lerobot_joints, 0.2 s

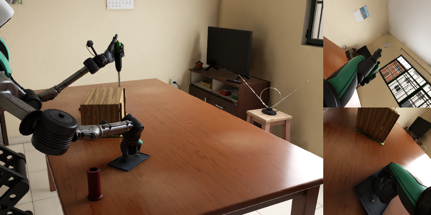R joints 62 48 -74 87 98 -50 -37, 500 -129 -2, -16 8 -98, 44 90 0, 0, tips 18 40 106, 19 52 108, 7 44 63, -10 41 56, -22 41 52. L joints 34 18 3 93 -42 -22 144, 698 380 374, 93 -27 26, -24 -96 -15, 0, tips 68 -94 78, 21 -38 83, 5 -29 72, -11 -30 72, -29 -44 76. Torso joints 233. Base. Camera 156 -1243 582, 39 87 -30, 91 -41 0
{"right_j1.pos": 62.0, "right_j2.pos": 48.0, "right_j3.pos": -74.0, "right_j4.pos": 86.7, "right_j5.pos": 97.5, "right_j6.pos": -50.2, "right_j7.pos": -36.6, "right_grip.pos": 0, "right_thumb_x.pos": 17.7, "right_thumb_y.pos": 39.5, "right_thumb_z.pos": 105.8, "right_index_x.pos": 19.1, "right_index_y.pos": 52.1, "right_index_z.pos": 107.5, "right_middle_x.pos": 6.6, "right_middle_y.pos": 44.4, "right_middle_z.pos": 63.4, "right_ring_x.pos": -10.1, "right_ring_y.pos": 41.4, "right_ring_z.pos": 56.5, "right_little_x.pos": -21.5, "right_little_y.pos": 40.8, "right_little_z.pos": 51.6, "left_j1.pos": 34.1, "left_j2.pos": 18.3, "left_j3.pos": 2.9, "left_j4.pos": 93.2, "left_j5.pos": -42.3, "left_j6.pos": -22.3, "left_j7.pos": 143.6, "left_grip.pos": 0, "left_thumb_x.pos": 67.8, "left_thumb_y.pos": -94.4, "left_thumb_z.pos": 78.4, "left_index_x.pos": 21.2, "left_index_y.pos": -38.2, "left_index_z.pos": 83.3, "left_middle_x.pos": 5.5, "left_middle_y.pos": -29.2, "left_middle_z.pos": 72.4, "left_ring_x.pos": -10.6, "left_ring_y.pos": -30.2, "left_ring_z.pos": 72.0, "left_little_x.pos": -28.6, "left_little_y.pos": -43.6, "left_little_z.pos": 75.7, "t1.pos": 232.8, "forward.pos": 0.0, "left.pos": 0.0, "turn_left.pos": 0.0}

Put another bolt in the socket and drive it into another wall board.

{"right_j1.pos": 61.9, "right_j2.pos": 48.0, "right_j3.pos": -74.0, "right_j4.pos": 86.7, "right_j5.pos": 97.5, "right_j6.pos": -50.1, "right_j7.pos": -36.7, "right_grip.pos": 0, "right_thumb_x.pos": 18.6, "right_thumb_y.pos": 43.8, "right_thumb_z.pos": 103.6, "right_index_x.pos": 20.4, "right_index_y.pos": 47.6, "right_index_z.pos": 105.5, "right_middle_x.pos": 6.6, "right_middle_y.pos": 44.6, "right_middle_z.pos": 63.4, "right_ring_x.pos": -10.1, "right_ring_y.pos": 43.4, "right_ring_z.pos": 55.5, "right_little_x.pos": -21.2, "right_little_y.pos": 41.0, "right_little_z.pos": 51.2, "left_j1.pos": 34.1, "left_j2.pos": 18.8, "left_j3.pos": 2.4, "left_j4.pos": 93.4, "left_j5.pos": -41.6, "left_j6.pos": -22.9, "left_j7.pos": 143.1, "left_grip.pos": 0, "left_thumb_x.pos": 64.0, "left_thumb_y.pos": -95.6, "left_thumb_z.pos": 79.8, "left_index_x.pos": 21.3, "left_index_y.pos": -37.9, "left_index_z.pos": 81.2, "left_middle_x.pos": 5.5, "left_middle_y.pos": -31.0, "left_middle_z.pos": 67.6, "left_ring_x.pos": -10.6, "left_ring_y.pos": -30.7, "left_ring_z.pos": 68.5, "left_little_x.pos": -28.7, "left_little_y.pos": -43.3, "left_little_z.pos": 74.7, "t1.pos": 232.8, "forward.pos": 0.0, "left.pos": 0.1, "turn_left.pos": 0.0}
